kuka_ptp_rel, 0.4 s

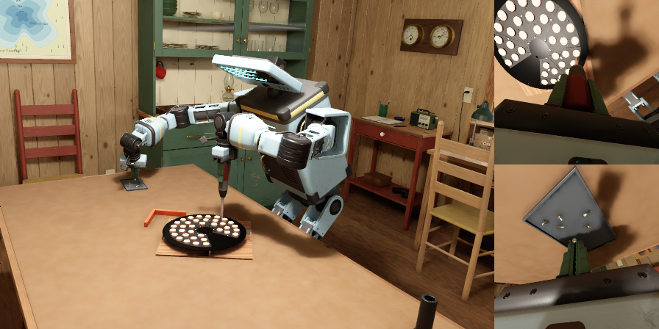R joints 106 44 -94 69 -108 98 -32, 552 -437 41, -23 -38 -90, 85 -52 1, 2. L joints 118 37 -82 119 -87 96 22, 421 129 196, 1 0 -100, -87 -50 -1, 32. Torso joints 391. Base. Camera 1226 1461 719, -54 -79 -29, -84 55 6

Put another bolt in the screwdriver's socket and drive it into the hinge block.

R: GRIP(0.0)
L: GRIP(0.0)
